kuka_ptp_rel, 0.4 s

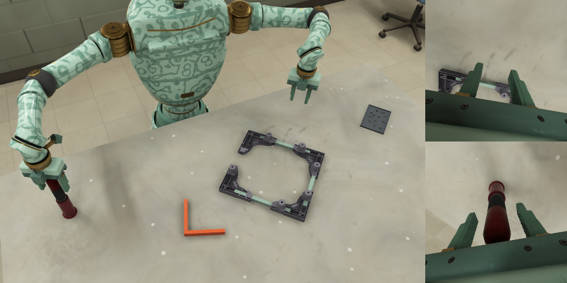R joints 98 64 -75 65 125 -121 67, 552 -537 160, 0 0 -100, 42 91 0, 66. L joints 91 77 -72 119 131 -119 42, 431 372 152, 0 0 -100, 64 77 0, 44. Torso joints 223. Base. Camera 1305 -284 1086, -62 22 -75, 33 94 0

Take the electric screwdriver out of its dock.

R: PTP_REL {A1 -0.02, A2 0.01, A3 0.03, A4 -0.07, A5 0.08, A6 -0.03, A7 -0.09}
R: GRIP(19.0)
L: PTP_REL {A1 0.03, A2 0.01, A3 0.00, A4 0.07, A5 0.03, A6 -0.04, A7 0.09}
